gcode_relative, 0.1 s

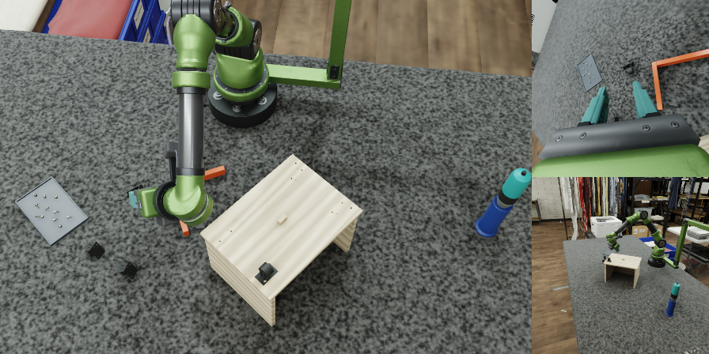R 375 -123 146, -41 -56 -72, -51 79 -33, 44. Camera 894 192 1108, -52 -8 -85, -13 99 -1

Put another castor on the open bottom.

G91 G1 X-13.0 Y-12.0 Z-15.2 A1.4 B4.4 C1.4 S44.3
